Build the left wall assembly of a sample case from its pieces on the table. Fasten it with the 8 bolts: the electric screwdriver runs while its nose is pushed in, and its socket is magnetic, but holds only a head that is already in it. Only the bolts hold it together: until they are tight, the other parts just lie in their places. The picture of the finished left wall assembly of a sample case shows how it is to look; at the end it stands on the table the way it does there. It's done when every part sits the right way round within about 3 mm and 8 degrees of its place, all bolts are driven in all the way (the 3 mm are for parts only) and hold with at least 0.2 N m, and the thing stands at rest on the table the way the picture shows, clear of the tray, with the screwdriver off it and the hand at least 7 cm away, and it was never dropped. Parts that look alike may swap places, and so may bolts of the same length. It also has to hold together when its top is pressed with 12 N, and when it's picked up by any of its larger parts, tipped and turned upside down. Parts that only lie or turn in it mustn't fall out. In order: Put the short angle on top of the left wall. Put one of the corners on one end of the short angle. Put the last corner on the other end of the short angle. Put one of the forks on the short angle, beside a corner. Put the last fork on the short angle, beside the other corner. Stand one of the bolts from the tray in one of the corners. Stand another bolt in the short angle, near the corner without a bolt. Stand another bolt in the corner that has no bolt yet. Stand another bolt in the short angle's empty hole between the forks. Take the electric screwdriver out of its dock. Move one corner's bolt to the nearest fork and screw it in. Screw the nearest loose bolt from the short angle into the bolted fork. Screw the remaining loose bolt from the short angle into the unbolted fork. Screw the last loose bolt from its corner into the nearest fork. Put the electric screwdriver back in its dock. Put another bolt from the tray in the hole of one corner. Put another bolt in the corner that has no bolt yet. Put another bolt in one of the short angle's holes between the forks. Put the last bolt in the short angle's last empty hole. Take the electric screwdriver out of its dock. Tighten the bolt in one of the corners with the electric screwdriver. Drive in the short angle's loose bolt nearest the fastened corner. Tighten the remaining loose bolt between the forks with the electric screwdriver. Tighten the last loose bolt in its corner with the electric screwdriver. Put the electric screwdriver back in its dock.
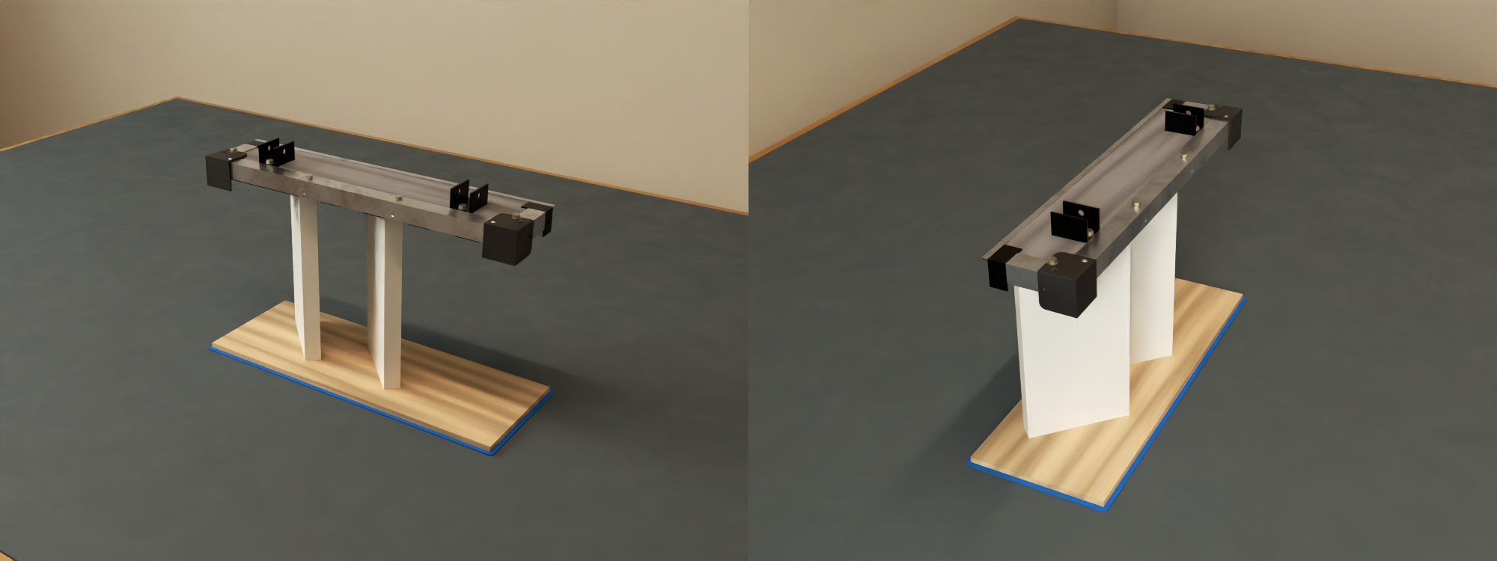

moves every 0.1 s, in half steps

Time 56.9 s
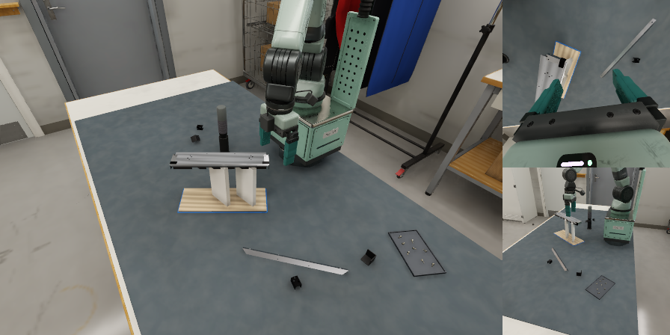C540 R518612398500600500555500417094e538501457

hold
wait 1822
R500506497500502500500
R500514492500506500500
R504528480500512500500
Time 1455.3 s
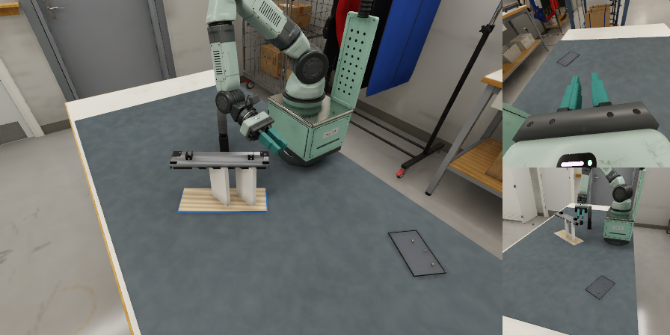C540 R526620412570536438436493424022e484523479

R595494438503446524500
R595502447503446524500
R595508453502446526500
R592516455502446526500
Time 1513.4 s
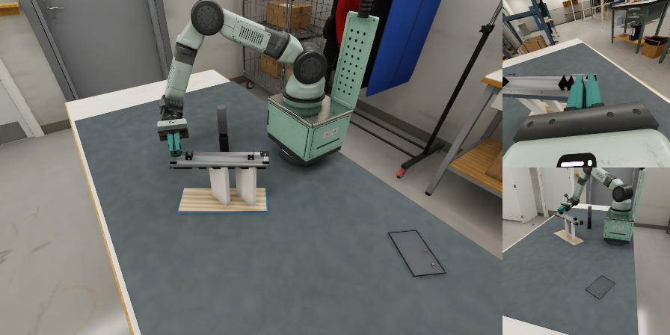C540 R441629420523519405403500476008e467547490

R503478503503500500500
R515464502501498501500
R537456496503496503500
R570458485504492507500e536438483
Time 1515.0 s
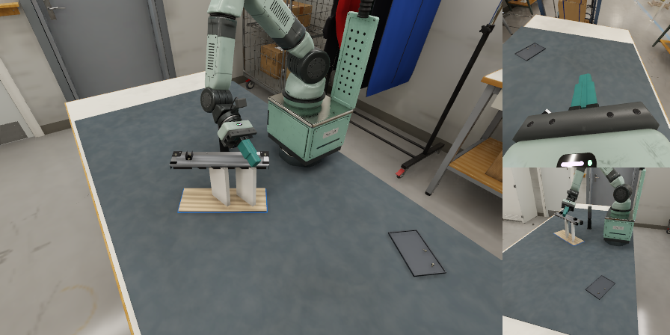C540 R507617390551543426430470435000e493518466

R604516452500472521500
R602518451500472521500
R604520452499470523500
R607524452499470523500
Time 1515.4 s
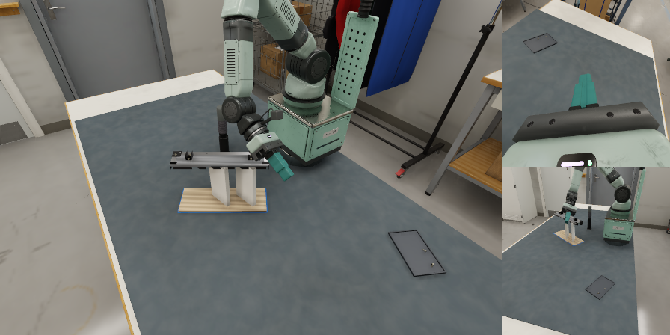C540 R529621380558552437451461422000e500518455

R609528453499470523500
R604526460497470521500
R604524466496470522500
R602528470496470522500
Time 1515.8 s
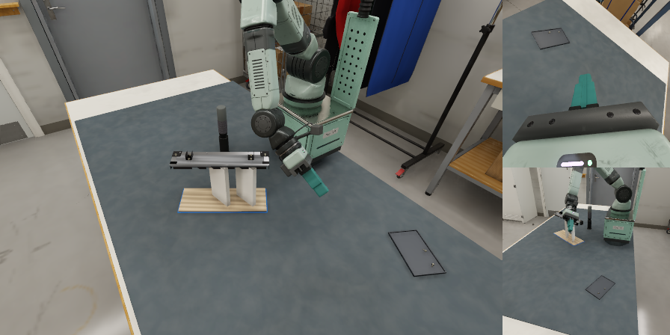C540 R548626373562559448472454416000e508521443

R606530472496468522500
R602532473495468521500
R605534473495466521500
R606536472493466522500
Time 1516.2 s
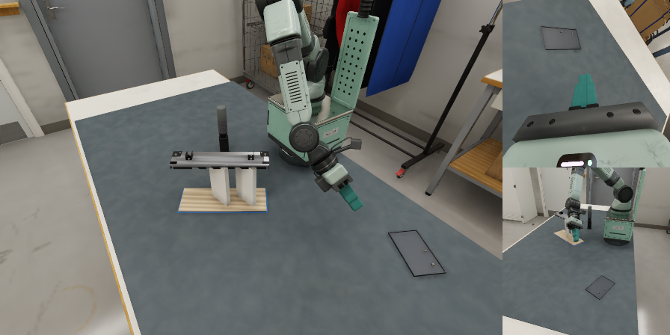C540 R570632367562567460500449414000e518525431

R606536472492466521500
R608540473490464522500
R603542477490462522500
R606544480490462522500
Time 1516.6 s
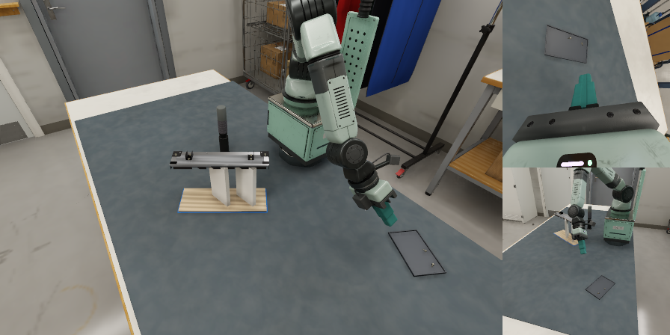C540 R595641361559576473534446423000e537532420

R599546481489462521500
R602550481488458522500
R600554480486456523500
R599556481485456522500
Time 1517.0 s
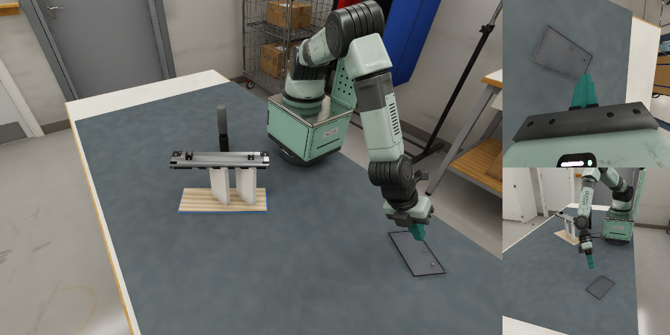C540 R616652357554583484563448442000e561540413

R589560479485456522500
R580564479485454522500
R570564480483458520500
R545560484488472514500
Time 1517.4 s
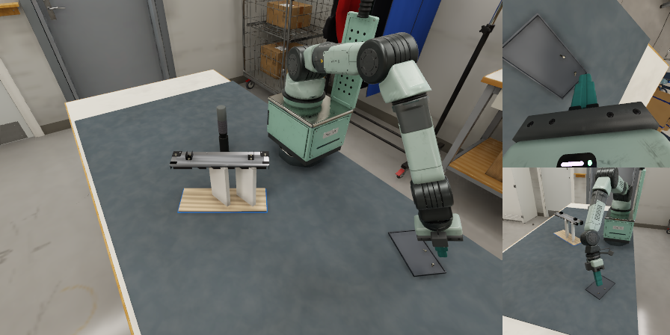C540 R631663354546588490582454467000e581555412

R526550490493482507500
R509538495
R504524499
R500516500
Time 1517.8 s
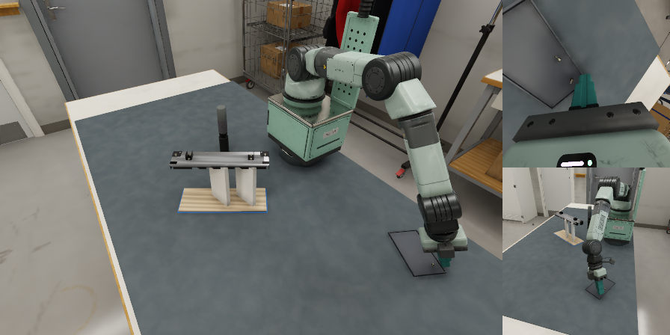C540 R636673352543590491588456479000e585564411

R499510499
hold
R500500500
hold
hold
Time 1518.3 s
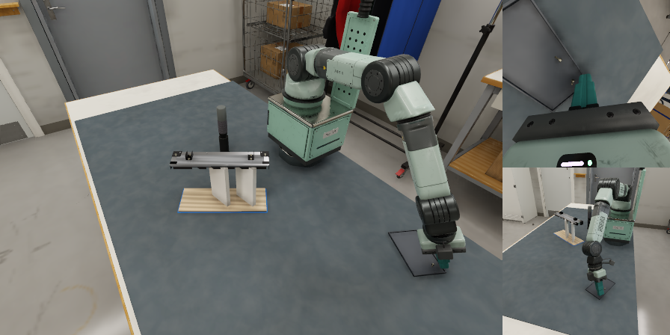C540 R636674352543590490587456479000e585565410

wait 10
R500502500
R497504500
R497506500
R497506500
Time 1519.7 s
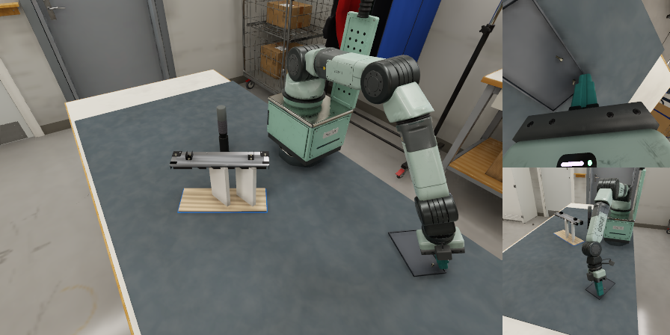C540 R636675352543590490587456479000e584565410

R499508501499500501500
R496508501
R496508501
R497508500
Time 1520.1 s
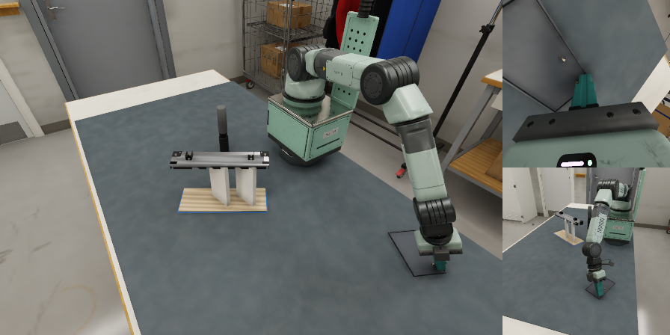C540 R635677352542590490588456479000e584566410

R499506501
R497504503
R494500503
R493500501
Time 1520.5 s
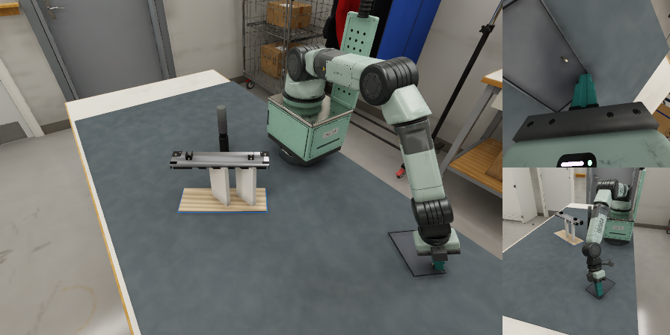C540 R634677353542590490588456479000e584566409

R493500501
R493500501
R493500501
R493500501
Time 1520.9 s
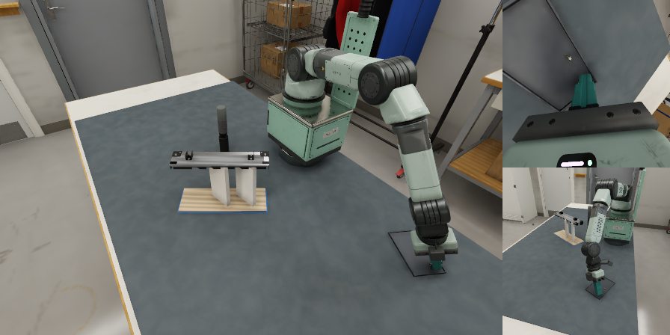C540 R633677353542590490588456479000e583566409

R494500503
R493500501
R491500502
R493500501
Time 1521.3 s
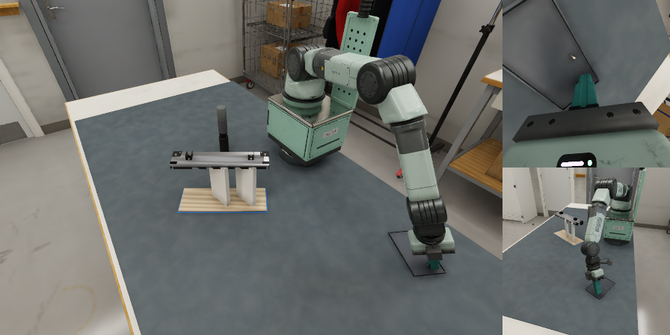C540 R631677353542590490588456479000e581565409

R493500501e503496503
R493500501
R494498503
hold
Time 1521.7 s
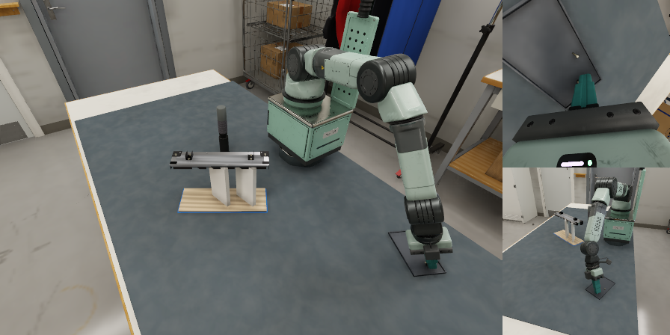C540 R630677353542590490588456479000e581564409

hold
R501498499
R501496499
R503496500
hold
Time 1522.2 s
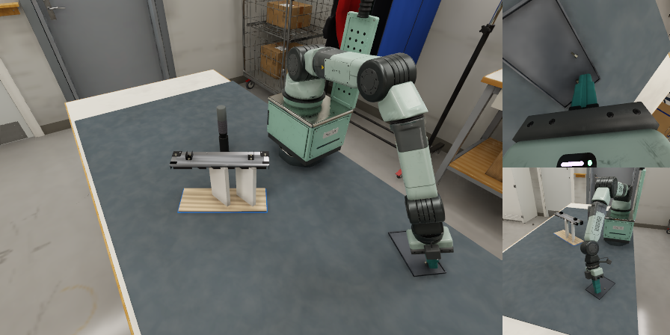C540 R630677353542590490588456479000e582564409

hold
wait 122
R499492499
R499484499501502501522
R497484500505506506500
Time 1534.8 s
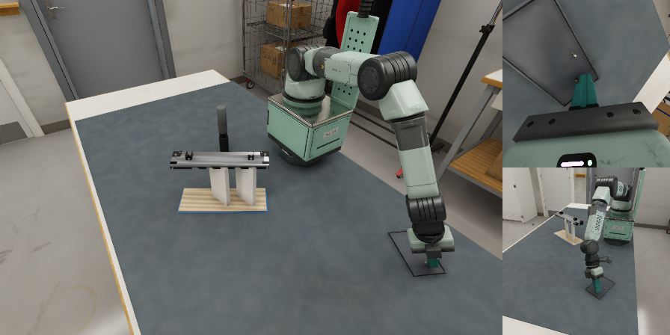C540 R630675353542590490588457479003e582562410

R498492504508512512500
R500498506510516518500
R500502508514522522500
R498504510517524525500
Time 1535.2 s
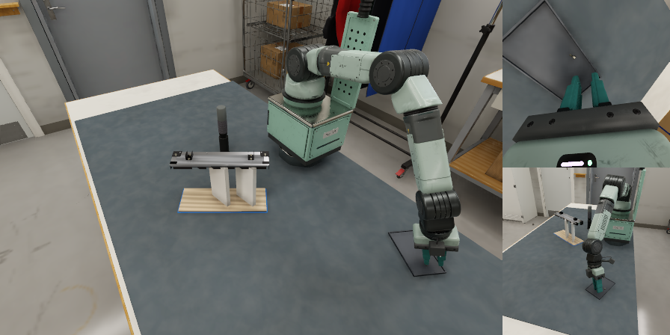C540 R630674354531595493589469466022e592562414

R497504508517526525500
R498504510517526525500
R497504511516524523500
R498502510512520519500
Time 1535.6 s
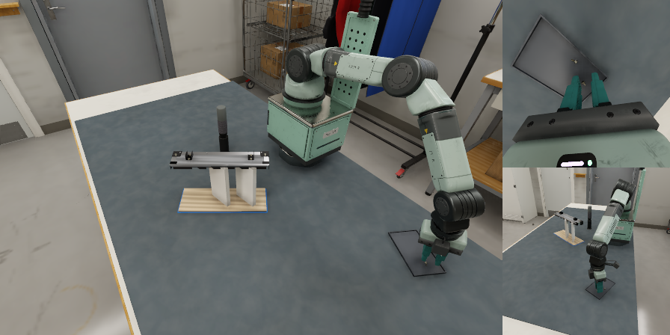C540 R629675356513599501585489448022e602568419

R498500507511514515500
R501500504507510510500
R500500500505506506500
R500502500503504503500
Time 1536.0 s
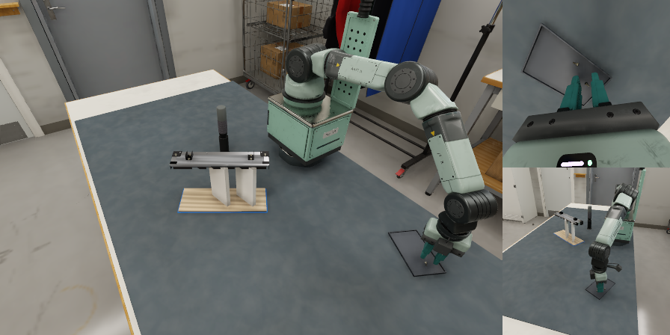C540 R629675357505600505581499441022e605573420

R499502501503502503500
hold
hold
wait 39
R500500500500498500503
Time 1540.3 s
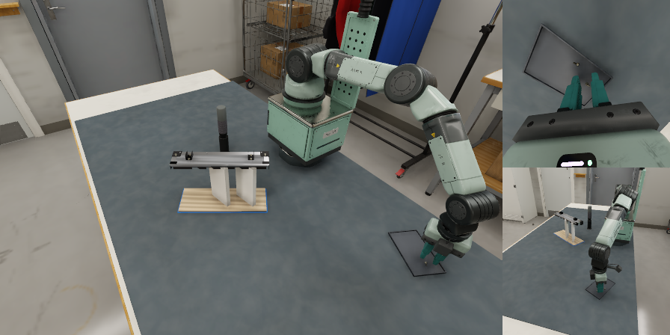C540 R629675357504600506580501440022e605574420

R497502500500486500500
R496504501500474500500
R496504501500468500496
R496502501500468500500
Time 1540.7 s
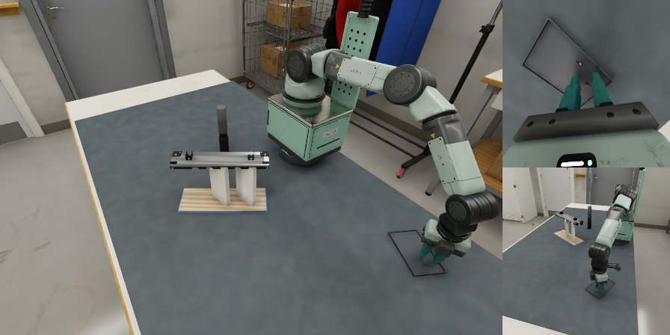C540 R628676358503600507588500453025e604574419

R496502501500468500500
R497502503500466500500
R497502503500468500500
R497504500500472500500
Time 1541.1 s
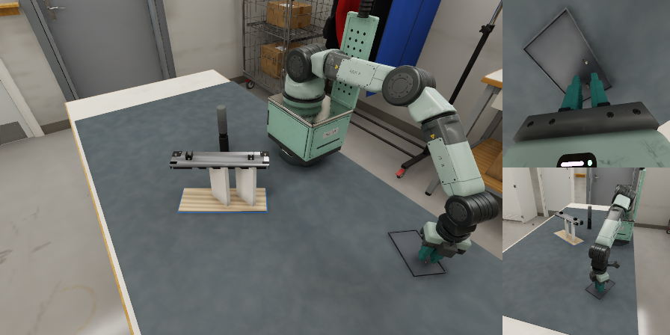C540 R628676358501600507597500474020e603574418

R500506500500482500500
R500508500
R500508500
R500508500
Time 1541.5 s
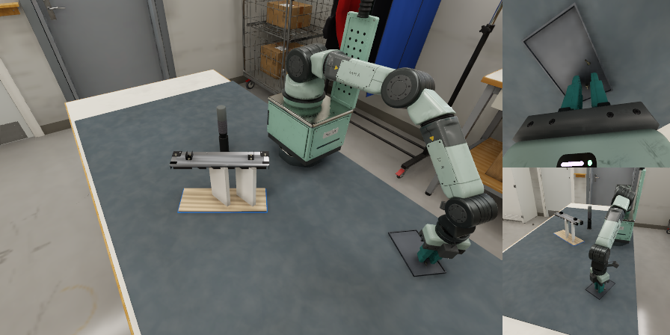C540 R627677358501600507598500482020e603575418

R500506500
R499506501
hold
R500504500
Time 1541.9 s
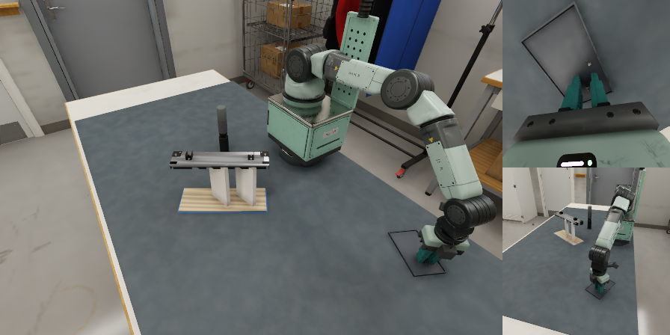C540 R627678358501600507598500482020e603576418

hold
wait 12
R499504499500500500481
hold
hold
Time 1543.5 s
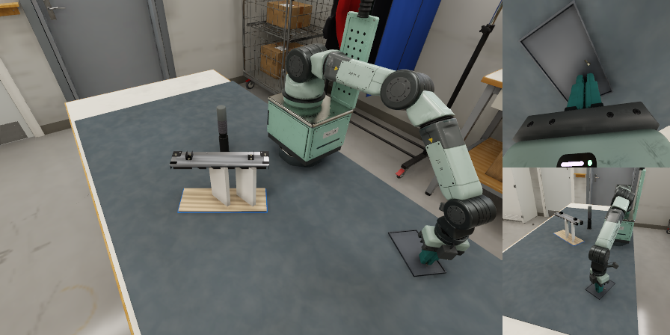C540 R627678358501600507598500482007e603576418

R499504501
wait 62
R499504501
hold
hold
hold
hold
hold
hold
hold
hold
hold
hold
hold
hold
hold
hold
hold
hold
hold
hold
hold
hold
hold
hold
hold
hold
hold
hold
hold
hold
hold
hold
hold
hold
hold
hold
hold
hold
R499498501
R499488501
R491472502501504499500
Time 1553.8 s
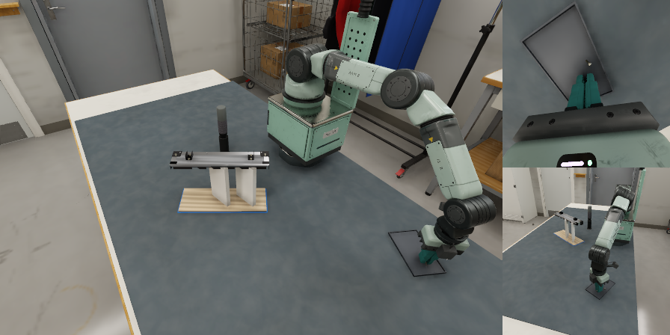C540 R627678358501600507598500482006e603575418

R478458509503510494500
R452452516505518490500
R427450523508528485500e456410496
R414450530509536481500
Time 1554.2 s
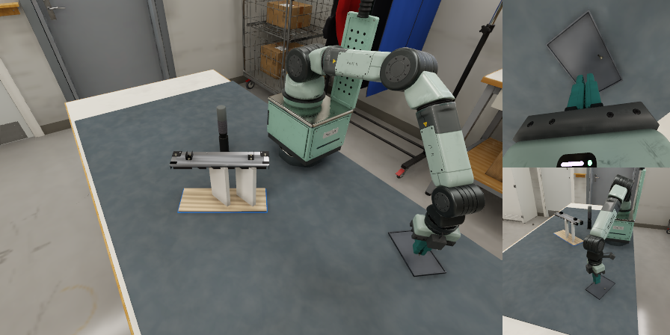C540 R618669361509599510595495470006e597560418

R406450533509538481500
R407452538509536481500
R406452542511538479500
R407454543511538479500
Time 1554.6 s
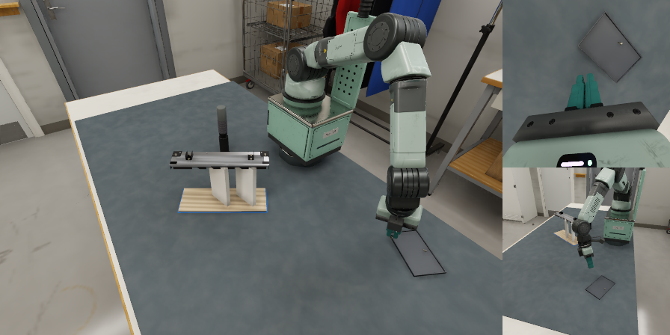C540 R599659368526596512582485445006e580542417

R406456545511540479500
R413456544510538478500
R416454544510538478500
R417452548510540475500e414452527
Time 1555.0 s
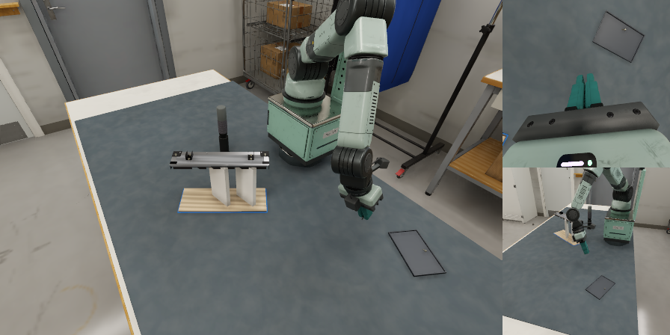C540 R580649377543590508560478423006e560530420

R421452553510540475500
R418452555508540474500
R424456553508540474500
R421456555508542474500
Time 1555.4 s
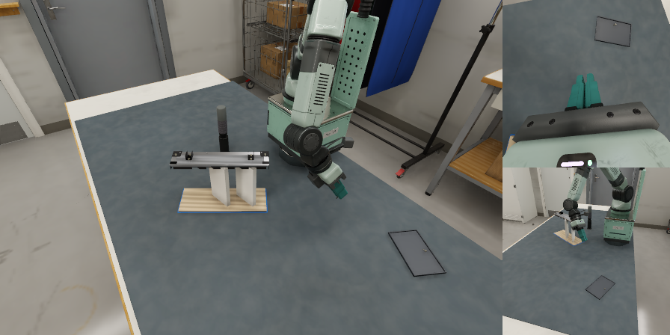C540 R564639388560580498531474408006e543521427

R418454558509542471500
R418456561507542469500e427480542
R416456562507544466500
R416456559506546465500
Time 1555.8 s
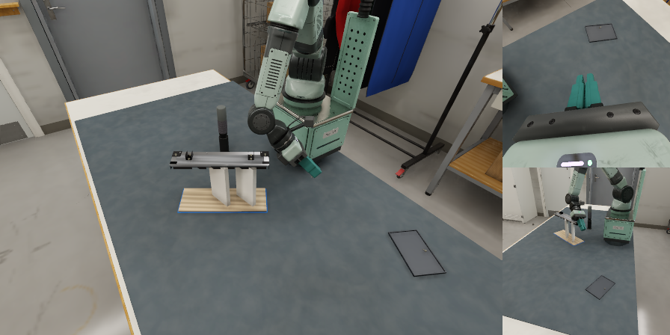C540 R547630400572566481496477403006e527517436

R417456551503546465500
R411460548502546463500
R407464546501544462500e420520531
R399470543499542460500
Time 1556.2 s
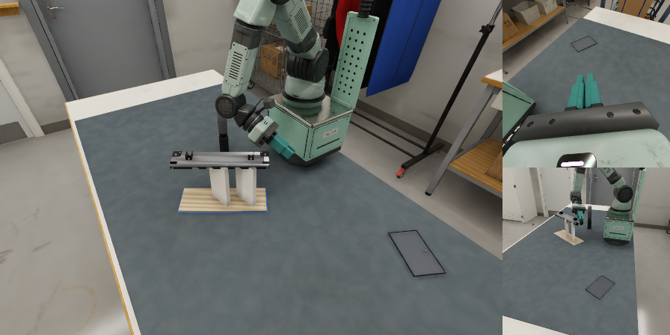C540 R529621411577547457459485410006e511518444

R400476536498538464500
R393484534497536467500
R392494530496530471500
R392504533496524477500
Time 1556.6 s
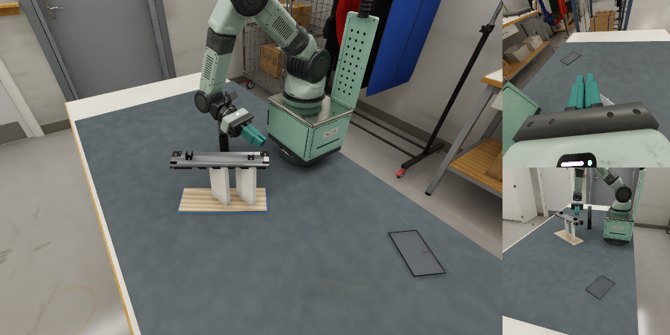C540 R507618417572528437435496424006e495525451

R396512537495518483500e432556526
R416520532496514487500
R448528520
R473530508500504497500
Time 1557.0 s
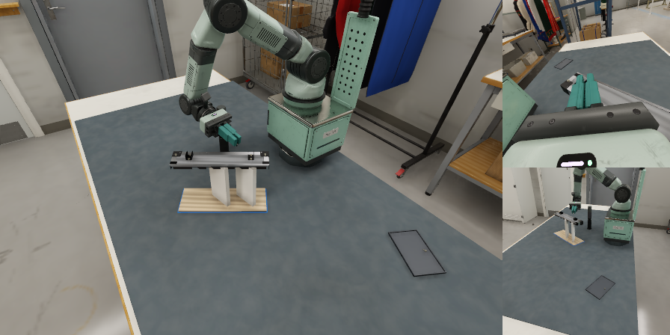C540 R491620423568520429428501431006e483536455

R490528504
R500522500500500500500
R501514499
R501508499
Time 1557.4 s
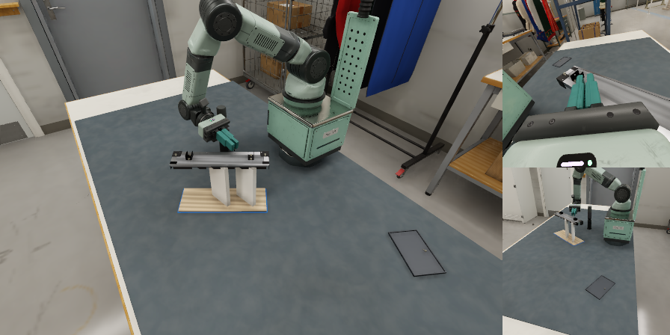C540 R489626424568519429427501431006e480540455

hold
hold
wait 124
R500502500
R500504500
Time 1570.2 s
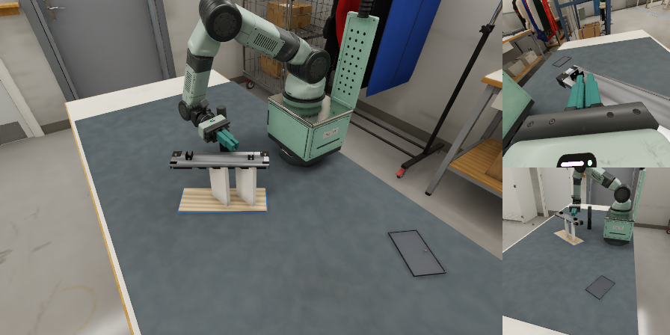C540 R489626424568520429427501431006e480540455

R500506500
R500506500
R499506501
hold
